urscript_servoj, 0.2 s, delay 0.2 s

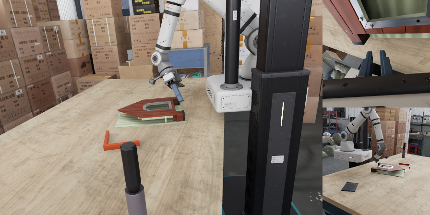R joints -79 41 120 29 53 -31, 42 353 78, -48 -37 -80, 88 -20 -44, 14. Torso joints 503. Base. Camera -1004 390 427, 94 5 -34, 2 -100 -8
servoj([-1.3713, 0.7078, 2.0990, 0.5146, 0.9230, -0.5342])
rq_move(222)
set_torso([0.503])
set_base([0.000, 0.000, 0.0000])

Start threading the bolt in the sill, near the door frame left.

servoj([-1.4634, 0.6372, 2.1405, 0.3246, 0.7562, -0.8584])
set_base([0.000, 0.000, -0.0001])
